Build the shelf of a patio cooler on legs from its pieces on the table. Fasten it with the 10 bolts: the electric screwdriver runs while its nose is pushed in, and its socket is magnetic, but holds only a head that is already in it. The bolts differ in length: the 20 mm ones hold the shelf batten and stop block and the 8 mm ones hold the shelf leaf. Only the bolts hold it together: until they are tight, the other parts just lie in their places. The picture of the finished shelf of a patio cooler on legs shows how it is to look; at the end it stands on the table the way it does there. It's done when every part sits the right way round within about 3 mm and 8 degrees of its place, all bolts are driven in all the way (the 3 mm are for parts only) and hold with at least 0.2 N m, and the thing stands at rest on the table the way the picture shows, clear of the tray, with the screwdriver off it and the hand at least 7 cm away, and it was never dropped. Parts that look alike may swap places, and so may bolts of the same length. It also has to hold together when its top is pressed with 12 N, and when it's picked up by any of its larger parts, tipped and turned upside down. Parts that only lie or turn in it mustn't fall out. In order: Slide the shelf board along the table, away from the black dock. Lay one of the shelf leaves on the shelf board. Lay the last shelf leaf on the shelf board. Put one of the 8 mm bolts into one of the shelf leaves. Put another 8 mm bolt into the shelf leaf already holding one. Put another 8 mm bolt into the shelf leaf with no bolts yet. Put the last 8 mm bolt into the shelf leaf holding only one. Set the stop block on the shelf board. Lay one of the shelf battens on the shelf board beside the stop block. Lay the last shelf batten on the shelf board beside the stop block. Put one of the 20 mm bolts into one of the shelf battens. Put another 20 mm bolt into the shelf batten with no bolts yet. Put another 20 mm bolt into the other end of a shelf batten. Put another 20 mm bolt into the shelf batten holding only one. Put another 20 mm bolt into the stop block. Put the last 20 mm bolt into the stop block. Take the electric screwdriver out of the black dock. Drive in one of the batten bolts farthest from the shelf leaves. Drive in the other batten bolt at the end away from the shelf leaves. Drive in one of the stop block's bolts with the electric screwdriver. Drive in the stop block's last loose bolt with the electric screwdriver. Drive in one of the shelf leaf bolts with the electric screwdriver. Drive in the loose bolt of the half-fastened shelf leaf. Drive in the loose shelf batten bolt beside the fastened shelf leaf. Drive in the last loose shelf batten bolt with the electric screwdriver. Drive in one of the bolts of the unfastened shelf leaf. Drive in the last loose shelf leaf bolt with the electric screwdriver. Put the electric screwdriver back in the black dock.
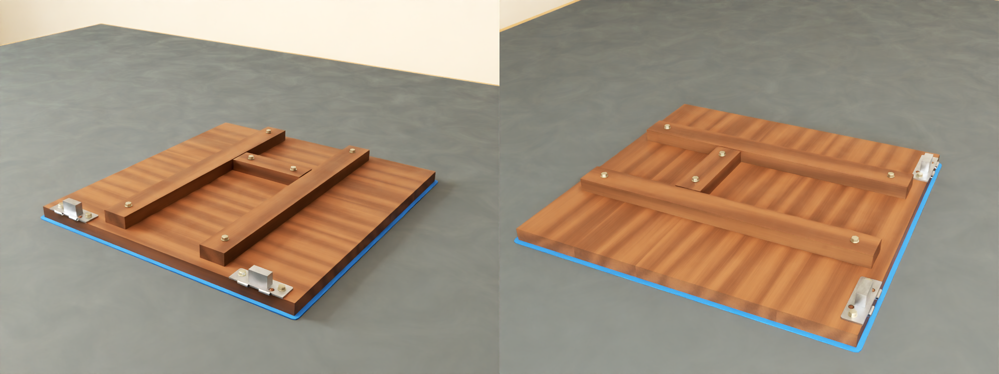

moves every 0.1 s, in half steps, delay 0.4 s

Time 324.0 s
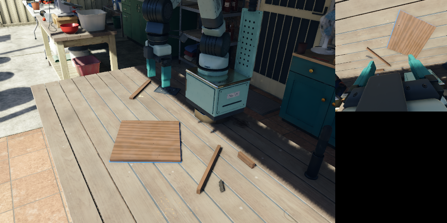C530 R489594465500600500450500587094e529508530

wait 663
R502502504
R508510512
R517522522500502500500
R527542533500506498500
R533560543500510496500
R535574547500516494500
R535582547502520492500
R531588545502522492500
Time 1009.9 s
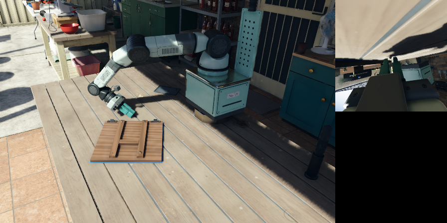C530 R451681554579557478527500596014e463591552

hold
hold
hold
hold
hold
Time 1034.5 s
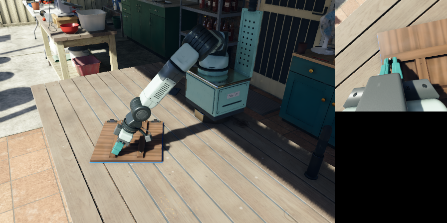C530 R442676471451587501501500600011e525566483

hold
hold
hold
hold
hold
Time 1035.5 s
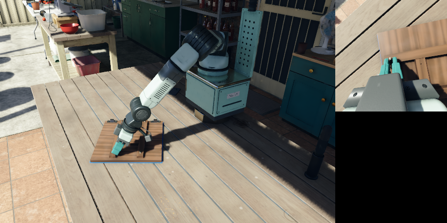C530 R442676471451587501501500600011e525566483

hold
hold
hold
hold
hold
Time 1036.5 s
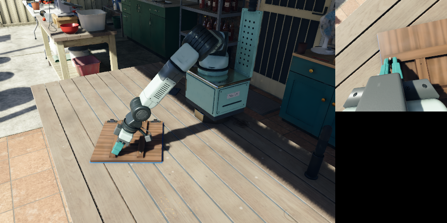C530 R442676471451587501501500600011e525566483

hold
hold
hold
hold
hold
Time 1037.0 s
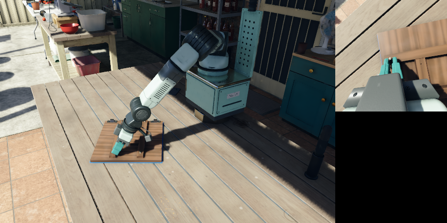C530 R442676471451587501501500600011e525566483

hold
hold
hold
hold
hold
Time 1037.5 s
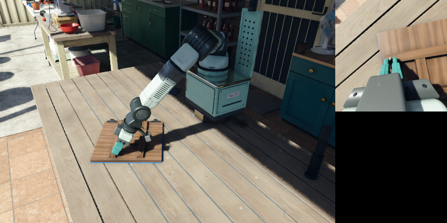C530 R442676471451587501501500600011e525566483

hold
hold
hold
hold
hold
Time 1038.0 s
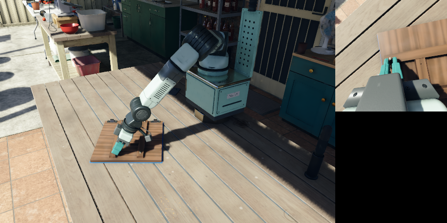C530 R442676471451587501501500600011e525566483

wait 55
R500488500
R500474502500500498513
R500466520498502498500
R499470544
R500476570494504498500
R502484590490506496500
R504490600484510494500
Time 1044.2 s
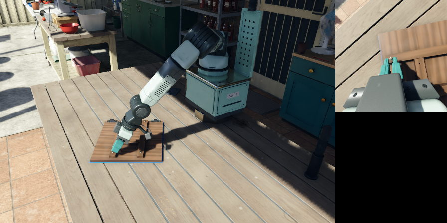C530 R442673471452588500501500600014e525564484

R506492602482512492500
R508494602478516493500
R512498596476516491500
R510502600472518487500
R512502600470520485500
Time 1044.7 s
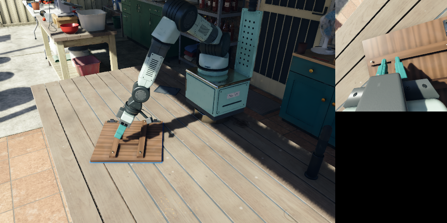C530 R443668492454589495507509599024e507545501

R516504602468522485500
R518504604470522483500
R521504606470522481500
R523502605470522481500
R527504605469522479500
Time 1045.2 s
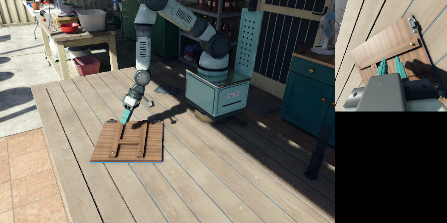C530 R446668518461590480525531592024e481536544

R524504603469522479500
R528504601471522479500
R534504601471520477500
R538504599471520477500
R540502601471522475500
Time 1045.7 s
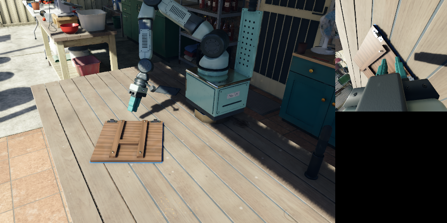C530 R453668547471587461550549571024e482544604

R542502597473520473500
R544504593473520473500
R546504591475520473500
R550504589475518471500
R554504591475516469500
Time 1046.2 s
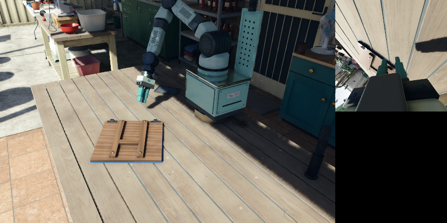C530 R463669573480581444573550547024e508555640

R556502591475516469500
R560500589475516469500
R564500586477516467500e548522519
R566500582477514467500
R568502584479514468500
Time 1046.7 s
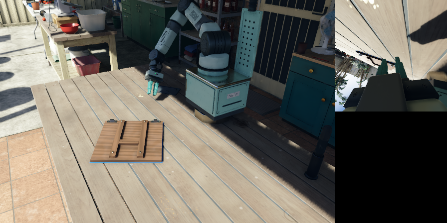C530 R477670597490570429590536523024e529562652

R568504582481510472500
R574508582485508474500
R572512574488506480500
R568518570492504484500e526536511
R551522555494502490500
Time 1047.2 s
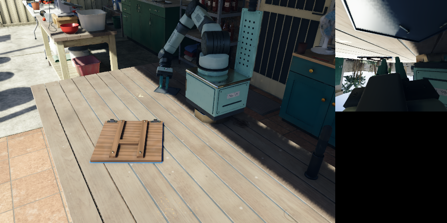C530 R493670617497558418599515506024e538567655

R535526539498502494500
R518524520
R508522506
R502516502500498500500
R500512500
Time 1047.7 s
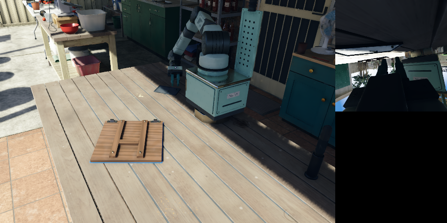C530 R510674636500550414600500501024e545577658

hold
hold
hold
hold
hold
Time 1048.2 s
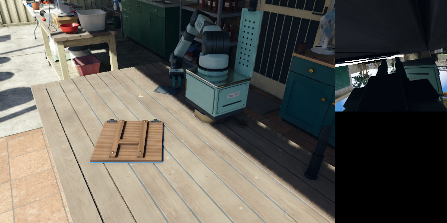C530 R511678636501550413600500501024e544580658

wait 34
R500500500500500500488
R500502500
hold
R500504500
R500506500
R500508500
R500506502
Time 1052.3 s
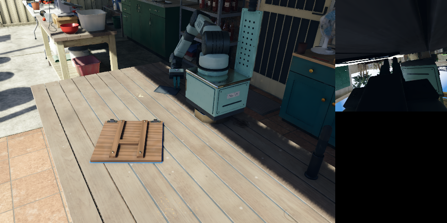C530 R511678636501550414600500501012e544580658

R500504502
R500504500
hold
hold
R500500500500500500488
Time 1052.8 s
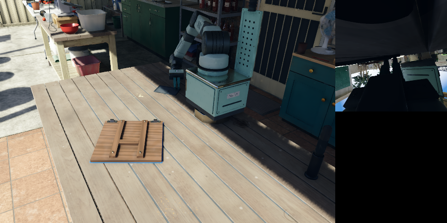C530 R511680637501550414600500501012e544581658

hold
hold
hold
hold
hold
hold
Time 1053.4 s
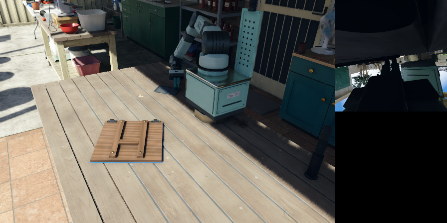C530 R511680637501550414600500501007e544582659

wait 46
R500488500
R498472498
R488458488502498502500
R471452471502496508500e500452494
R453454447504492516500
R440464427507486526500
R432476418509480534500e486466490
R428484416511476544500
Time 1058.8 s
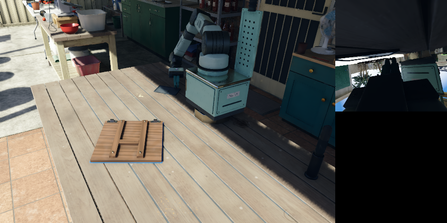C530 R510674635501551414600501502006e544574658

R430488414513472550500
R432490412515468554500
R434492410517466554500
R438492411519464554500e470492493
R440492407519462554500
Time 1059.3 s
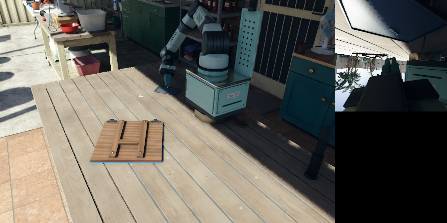C530 R495667618500557418595525517006e540567656

R444492405519462550500
R450494401519460548500
R452494399519458548500
R454496397521458548500
R456496399521458544500
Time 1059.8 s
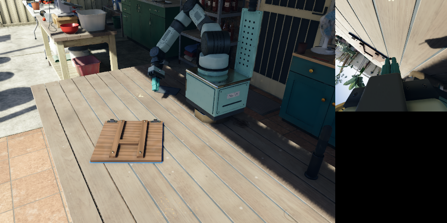C530 R477665594495568427563559550006e532564653

R460498397521456542500
R464498397521456542500
R467496395523456539500
R472496397523454537500
R473496395525452537500
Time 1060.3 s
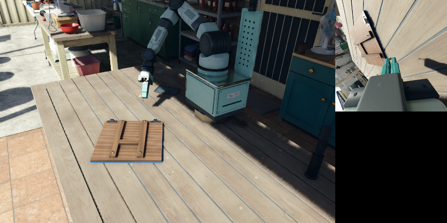C530 R463663565489578439507562578006e505556638

R475498395525452537500
R478498397525454533500
R481500394525452531500
R483500392525456527500
R485504388523460523500
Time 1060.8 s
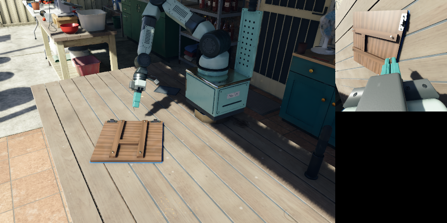C530 R456663540485585449459541581006e484544609

R489510390518468518500
R492518396514476514500
R494524414508484510500
R497530442504490506500
R499530468
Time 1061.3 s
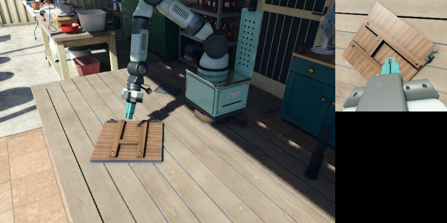C530 R451663512480590461422510562006e479535562

R500526486
R498518498
R500514498502500500500
R500510498
R500506500
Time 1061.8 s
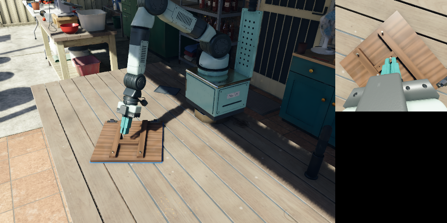C530 R449670493478591465414499551006e480542538

R498504502
hold
hold
hold
hold
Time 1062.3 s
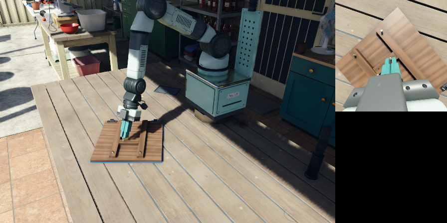C530 R449673493478591466414499551006e480543536

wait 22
R500502502
R500504502
hold
R498502500
hold
R500502500
hold
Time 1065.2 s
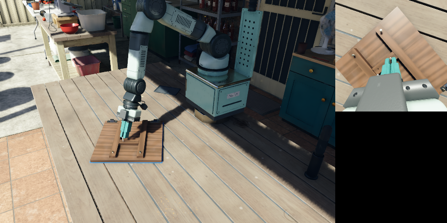C530 R449674493478591466414499551006e479544536

hold
R500502500
R500504500
R500504500
R500504500
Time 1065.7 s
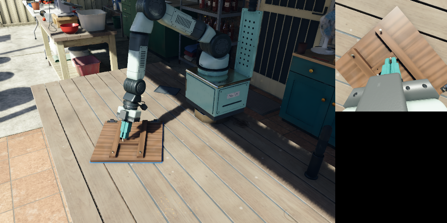C530 R448674493478591466414499551006e479544536

R500504500500500500514
R500502500500500500505
hold
hold
hold
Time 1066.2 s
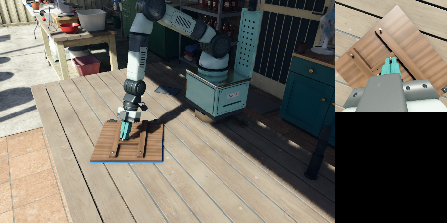C530 R448675493478591466414499551006e479545536

hold
hold
hold
hold
hold
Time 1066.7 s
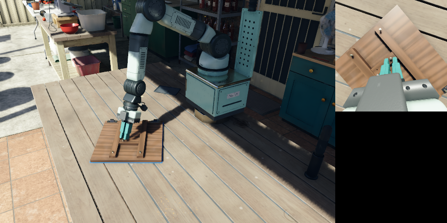C530 R448675493478591466414499551011e479545536

hold
hold
hold
hold
hold
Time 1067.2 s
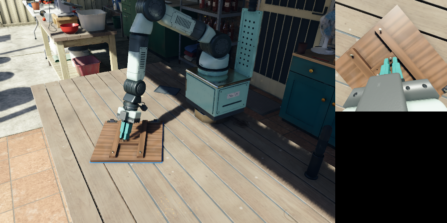C530 R448675493478591466414499551011e479545536

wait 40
R500490500
R500472502500500500513
R500460518
R501456540500496500500
R504464568502492500500
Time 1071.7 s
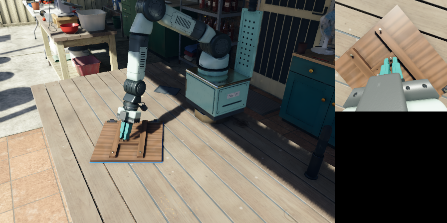C530 R448675493478591466414499551011e479545536

R506474592504488498500
R508486602504482498500
R509492608504478498500
R513496608504474500500
R515498614506472500500
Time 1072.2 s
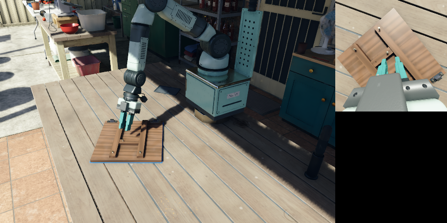C530 R449665503479592466412498547024e480536550

R519500616506470498500
R523502607504470498500
R527504607504470498500
R529506611504470498500
R533504605502470498500
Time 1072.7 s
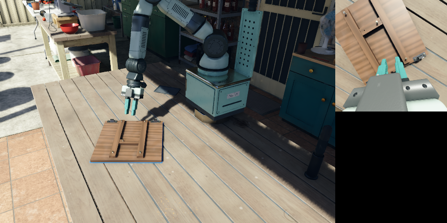C530 R452664532488593466404497527024e480536585

R534500603502470498500
R541498605502470498500
R543500605500470498500e580534600
R547502605500468498500
R546504601500468498500
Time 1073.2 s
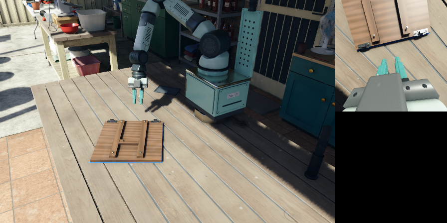C530 R460664561498594467400498499024e493544621

R550508601500468498500
R554512601498468496500
R556512595498468496500e575528546
R560508593498468498500
R564510592496472498500
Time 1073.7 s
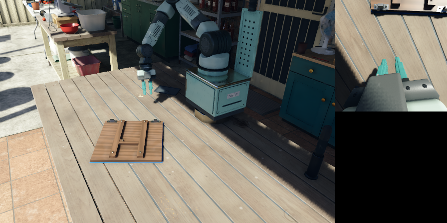C530 R471664585507595469403499474024e510550639

R566516594496474498500
R564524588498478498500
R562532583498482498500e555526521
R545536559498490498500
R527540537
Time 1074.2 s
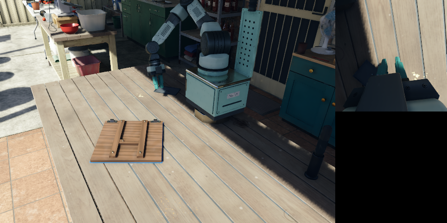C530 R486667610518594470414500448024e531556650

R512536518502498500500
R502526508
R498516502
R498510500
hold
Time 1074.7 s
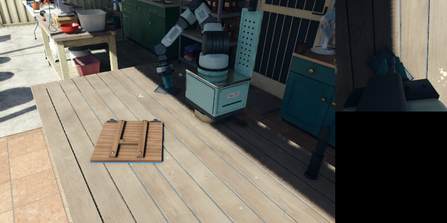C530 R500675628523593470422500438024e543563655

R500502500
hold
hold
hold
hold
